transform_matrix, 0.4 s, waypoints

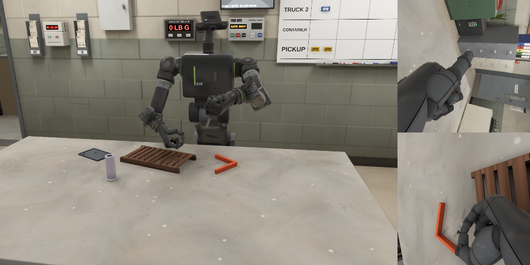R 553 -31 104, -8 99 -13, 68 -4 -73, 0, tips 18 39 106, 20 51 108, 7 45 63, -11 43 56, -22 42 51. L 762 74 353, 23 -93 30, -80 -1 60, 0, tips 68 -94 80, 21 -39 70, 5 -33 61, -11 -31 60, -28 -41 71. Base. Camera 1976 270 618, -94 -16 -31, -16 99 -1
right matrix: 0.727 0.682 -0.075 0.553 0.141 -0.041 0.989 -0.031 0.672 -0.730 -0.126 0.104; gripper: 0.000; thumb: 0.018 0.039 0.106; index: 0.020 0.051 0.108; middle: 0.007 0.045 0.063; ring: -0.011 0.043 0.056; little: -0.022 0.042 0.051
left matrix: 0.550 -0.803 0.229 0.762 0.374 -0.008 -0.927 0.074 0.747 0.595 0.296 0.353; gripper: 0.000; thumb: 0.068 -0.094 0.080; index: 0.021 -0.039 0.070; middle: 0.005 -0.033 0.061; ring: -0.011 -0.031 0.060; little: -0.028 -0.041 0.071
base: 0.000 0.000 0.000

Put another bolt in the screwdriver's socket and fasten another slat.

right matrix: 0.690 0.706 -0.158 0.563 0.011 0.208 0.978 0.052 0.723 -0.677 0.135 0.120; thumb: 0.018 0.043 0.104; index: 0.020 0.048 0.105; little: -0.022 0.042 0.052
left matrix: 0.546 -0.806 0.228 0.762 0.369 -0.013 -0.930 0.073 0.752 0.592 0.290 0.354; thumb: 0.065 -0.095 0.080; index: 0.022 -0.041 0.066; middle: 0.005 -0.036 0.057; ring: -0.011 -0.034 0.057; little: -0.028 -0.042 0.070
base: 0.000 -0.001 0.000
